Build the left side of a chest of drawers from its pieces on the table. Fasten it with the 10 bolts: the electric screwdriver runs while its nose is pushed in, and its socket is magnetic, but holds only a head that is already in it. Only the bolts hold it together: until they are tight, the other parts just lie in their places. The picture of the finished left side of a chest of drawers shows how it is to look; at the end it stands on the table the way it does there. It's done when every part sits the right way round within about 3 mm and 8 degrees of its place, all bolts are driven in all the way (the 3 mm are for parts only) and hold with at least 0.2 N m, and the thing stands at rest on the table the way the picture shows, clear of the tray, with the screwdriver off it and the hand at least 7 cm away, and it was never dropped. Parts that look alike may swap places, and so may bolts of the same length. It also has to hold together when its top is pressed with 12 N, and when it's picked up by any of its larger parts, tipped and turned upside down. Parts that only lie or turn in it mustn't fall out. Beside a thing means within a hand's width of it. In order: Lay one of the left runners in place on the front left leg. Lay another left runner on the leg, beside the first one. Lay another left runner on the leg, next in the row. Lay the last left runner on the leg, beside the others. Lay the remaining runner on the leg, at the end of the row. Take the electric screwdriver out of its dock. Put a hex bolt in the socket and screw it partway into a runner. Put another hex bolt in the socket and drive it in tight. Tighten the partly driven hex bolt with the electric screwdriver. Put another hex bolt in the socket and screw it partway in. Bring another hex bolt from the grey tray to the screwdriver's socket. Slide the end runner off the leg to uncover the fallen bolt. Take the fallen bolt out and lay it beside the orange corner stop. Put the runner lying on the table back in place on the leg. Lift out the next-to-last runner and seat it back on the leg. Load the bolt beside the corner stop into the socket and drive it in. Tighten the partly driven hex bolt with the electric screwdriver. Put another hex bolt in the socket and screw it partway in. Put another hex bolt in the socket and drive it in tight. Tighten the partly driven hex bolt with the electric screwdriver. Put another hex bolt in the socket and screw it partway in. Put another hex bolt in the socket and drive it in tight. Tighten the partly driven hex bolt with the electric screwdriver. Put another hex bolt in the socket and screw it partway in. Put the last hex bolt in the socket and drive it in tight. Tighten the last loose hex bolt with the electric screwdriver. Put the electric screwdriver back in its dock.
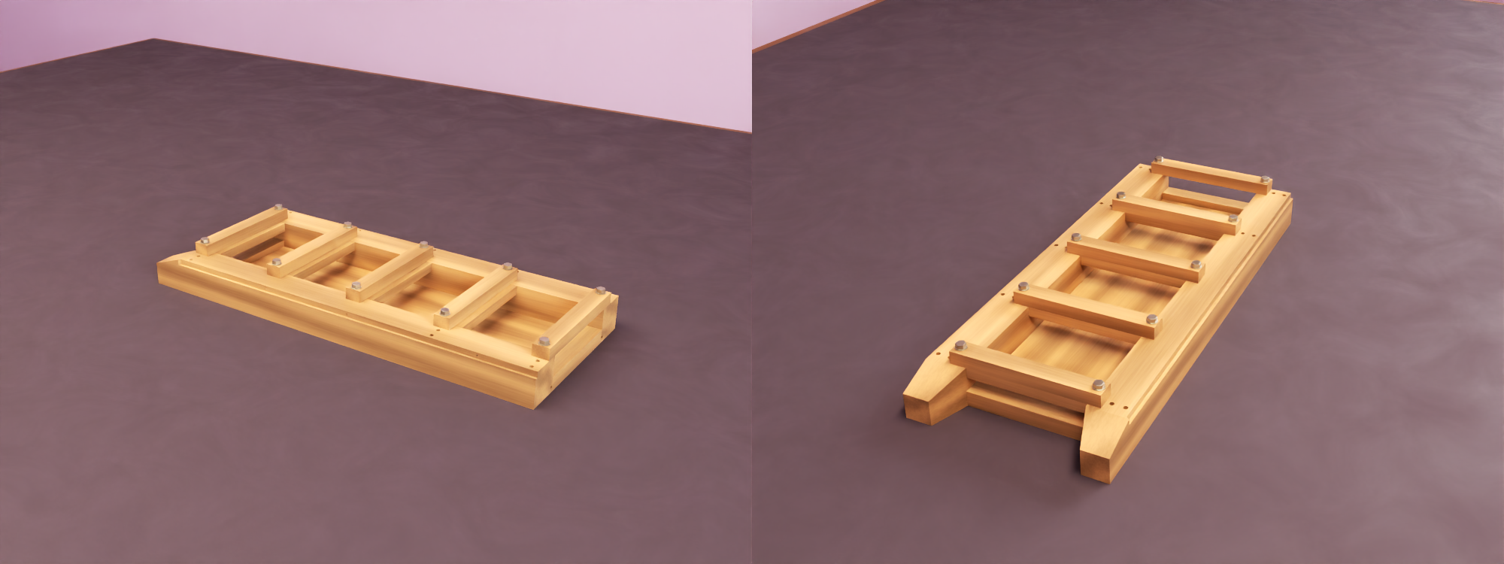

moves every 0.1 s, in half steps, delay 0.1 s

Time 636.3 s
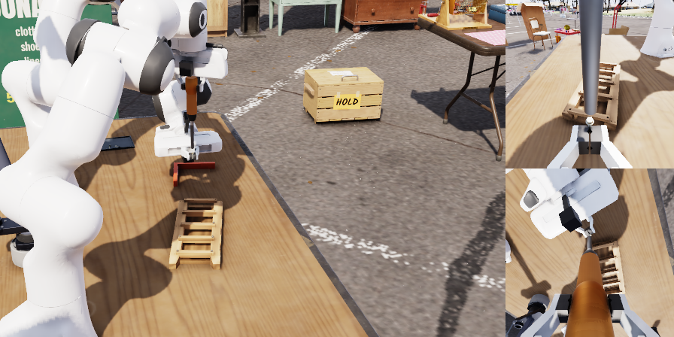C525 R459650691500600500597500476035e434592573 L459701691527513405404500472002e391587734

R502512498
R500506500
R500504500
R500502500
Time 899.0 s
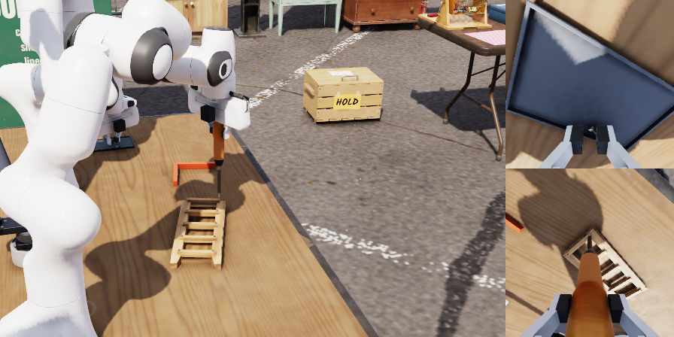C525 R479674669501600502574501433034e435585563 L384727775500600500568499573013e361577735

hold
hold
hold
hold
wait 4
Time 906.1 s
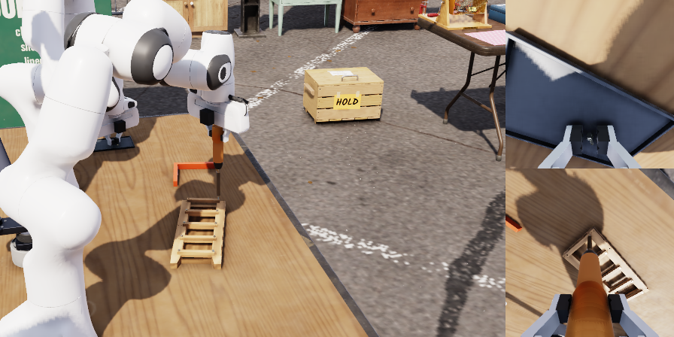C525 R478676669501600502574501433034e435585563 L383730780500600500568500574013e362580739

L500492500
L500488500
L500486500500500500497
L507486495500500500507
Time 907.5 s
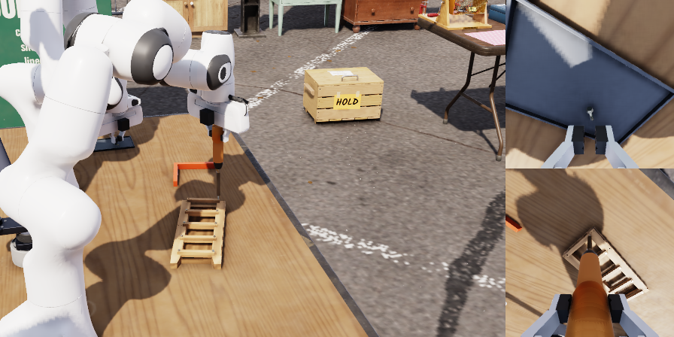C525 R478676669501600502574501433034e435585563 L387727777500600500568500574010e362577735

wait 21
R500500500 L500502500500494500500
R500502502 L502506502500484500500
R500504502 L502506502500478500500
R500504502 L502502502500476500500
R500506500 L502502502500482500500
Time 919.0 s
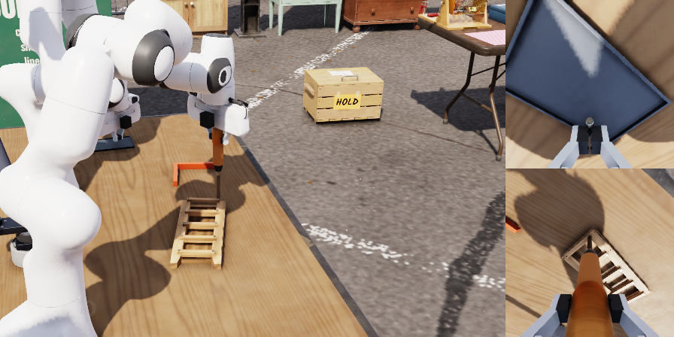C525 R478678669501600502574501433034e436585564 L387725777500600500553500585002e362577733

hold
R498502500500500498500
R490500498501500494500 L502496498500498500500
R480498496502500488500 L507490497498494500500
R462502495504500478500 L522484494492486500500
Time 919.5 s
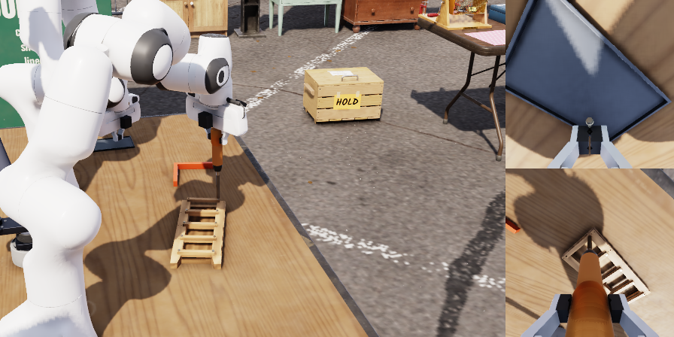C525 R476678669505600503574498433034e434584563 L388724777500600500552500586002e361576732

R446504494504500468500 L539482489485478501500
R438508492505500464500 L557480480477468504500
R439512490505498464500 L568480472471458505500
R443516491504498466500 L579482462468452508500
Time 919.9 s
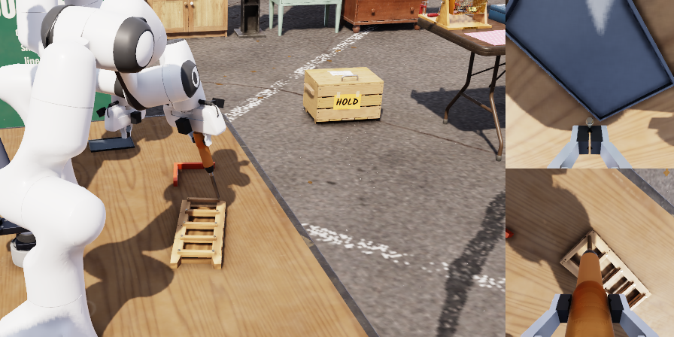C525 R464680667533594507571481432034e424579561 L399720773500599483529516594002e363575729

R447516492504498470500 L582482457465452512500
R466506496501500482500 L580482452464452516500
R488496500502500492500 L577482448464452517500
R500486502 L575484441465454522500
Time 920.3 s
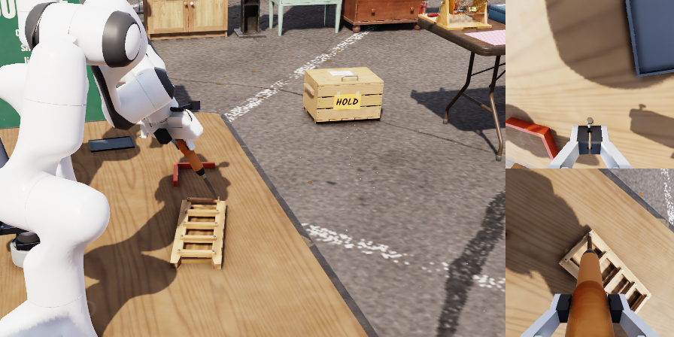C525 R457682666547588509567471432034e419578561 L416717763500591459491541591002e368576731

R497484504500498500500 L571484438465456524500e515518527
R496470509497494504500 L569482436464458528500
R497456518494492509500 L568480432464458530500
R501438529491486517500 L565478427463460532500
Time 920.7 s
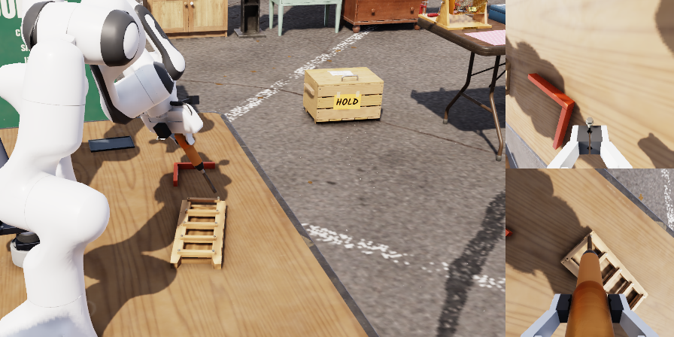C525 R456676668544590509571472435034e419577559 L432713749500577437453556568002e372580735

R501430539486480520500 L558480424463462534500
R503420547485474524500 L554482421462466538500
R505418556486472528500 L555484417464468540500
R509420559488470530500 L551482414463470542500
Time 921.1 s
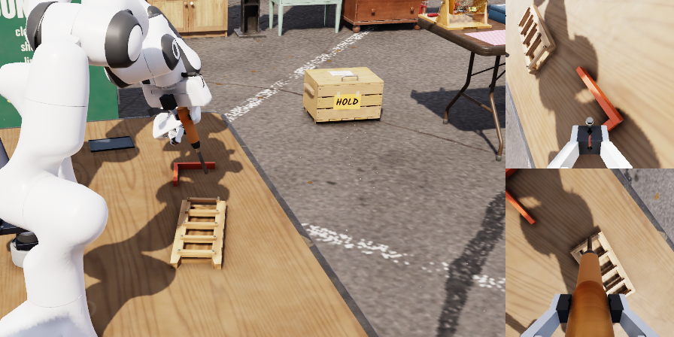C525 R457660678525597506586480453034e422579561 L444708731501558418423553536002e378584739

R507428556490470531500 L544480411463474544500
R507444550493472525500 L538480410463476546500e524528523
R506462542494478521500 L532482406463480546500
R505484529497486516500 L526482405465484544500
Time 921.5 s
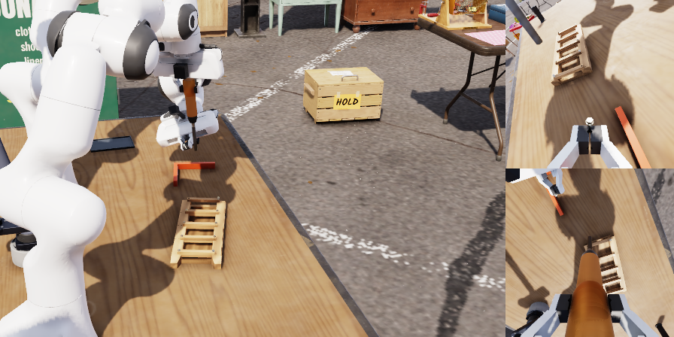C525 R458647688504600502596496473034e428587571 L453704711502534406405529509002e383589743

R505498517498492508500 L524484405467486543500
R502504509500496502500 L518490418475490536500
R501506504 L513496435481494527500
R500504502 L508500457489496516500
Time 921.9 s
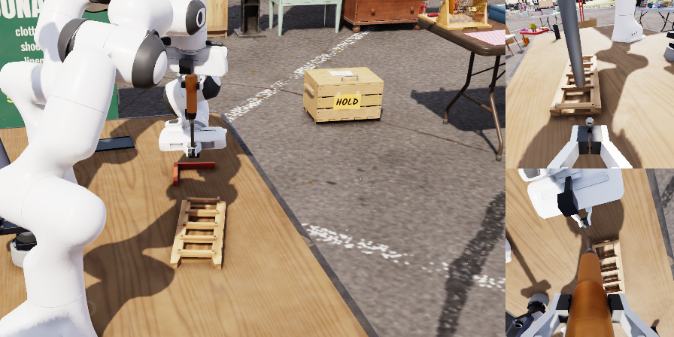C525 R459648691500600501597500477034e430591574 L458701694502516401400503498002e389593744

R500502500 L503502474495498507500
L500502490
hold
hold
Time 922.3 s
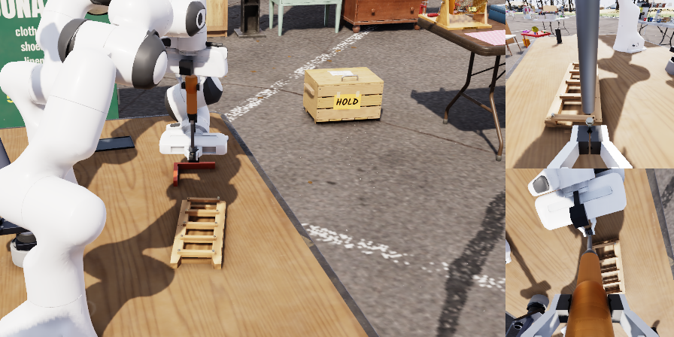C525 R459648691500600501597500477034e430590574 L459701690503513401400500497002e390594744

hold
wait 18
R498508498
R496518497
R498520498
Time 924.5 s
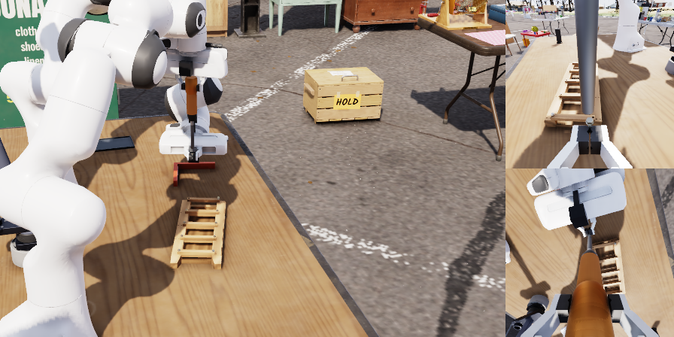C525 R459651690500600501597500477034e430590573 L458701690503513401400500497002e390594744

R500512500
R500506500
R500504500
R500502500
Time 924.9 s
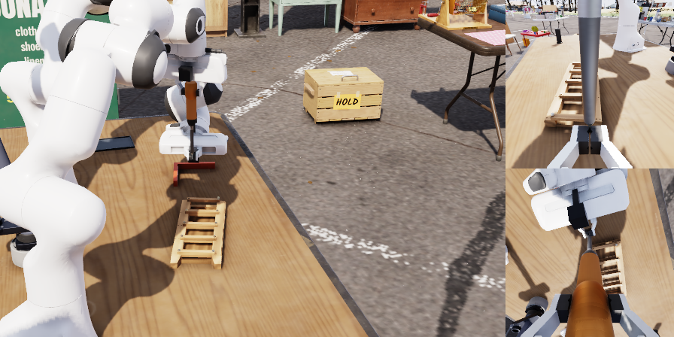C525 R459653690500600501597500477034e430590573 L458701690503513401400500497002e390594744

R500502500
R500502500
hold
R500502500
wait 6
R500500500
R500498500502504500500
R500498500502518500500
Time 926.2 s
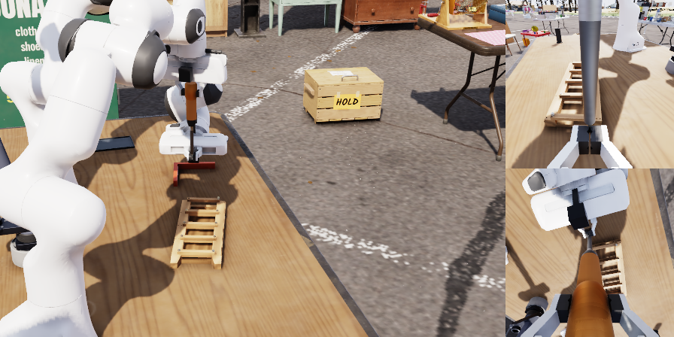C525 R459653690500600501597500475034e430590573 L458701690503513401400500497002e390594744

R500500500500526500500
R500502502500518500500
hold
R500502500500504500500
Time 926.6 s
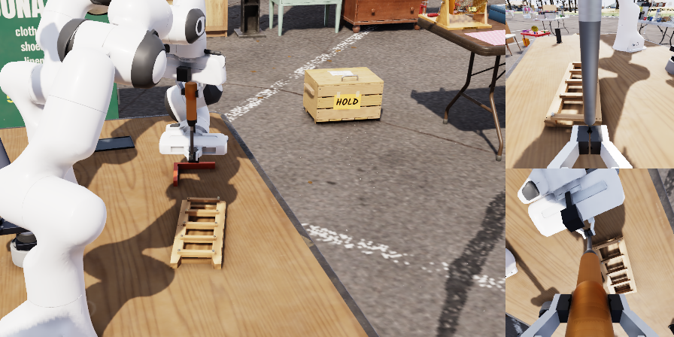C525 R459653690500600501593500463034e430590574 L458701690503513401400500497002e390594744

hold
R500502500502504500500
hold
R500498500500500500500
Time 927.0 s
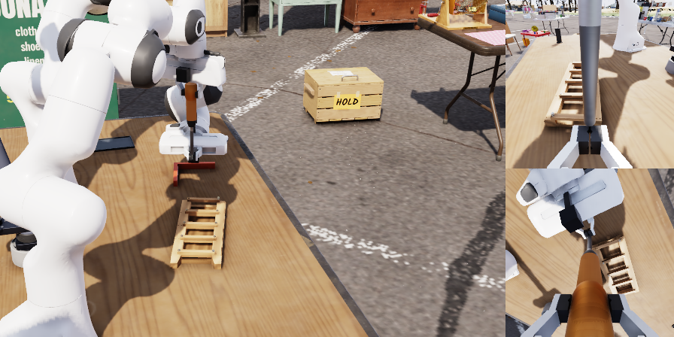C525 R459653690500600501592500461034e430590573 L458701690503513401400500497002e390594744

hold
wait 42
L500500500500500500515
L500500500500500500508
L500500502
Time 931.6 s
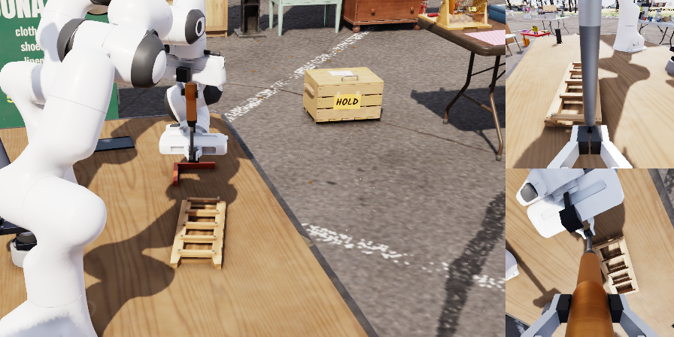C525 R459653690500600501592500461034e430590574 L458701690503513401400500497013e390594744

L500500508
L501500518502500500531
L502498531508500502500
R501500496 L505496546518500501500
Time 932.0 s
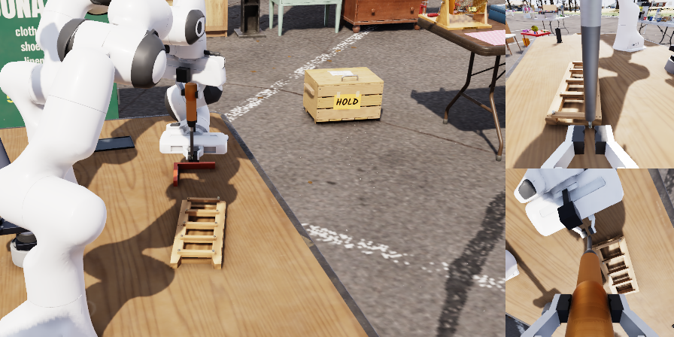C525 R459654690500600501592500461034e430590573 L459701693503515401400499497015e390593744

R498506487 L509494559533500500500
R499514475 L514492566547500501500e479450451
R496524458 L517490569557502501500
R497536442 L516488574563502500500
